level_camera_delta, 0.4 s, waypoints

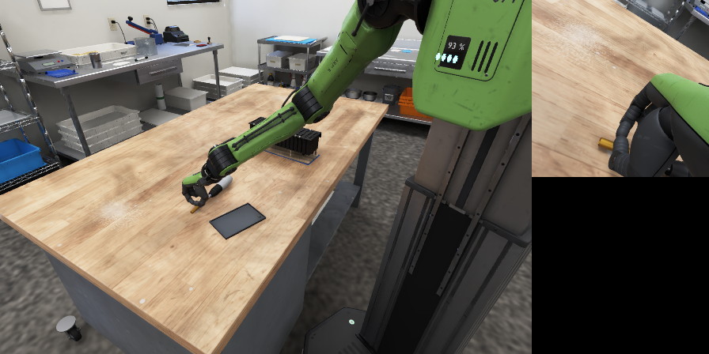R -229 581 744, -10 99 -4, -81 -5 58, 0, tips 18 38 106, 20 51 108, 7 44 65, -10 42 58. Base. Camera 606, 0 54 84, 100 0 0

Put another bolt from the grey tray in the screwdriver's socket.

R497501494498501501500t500503499i500497498m500500500r500500500 B500500500
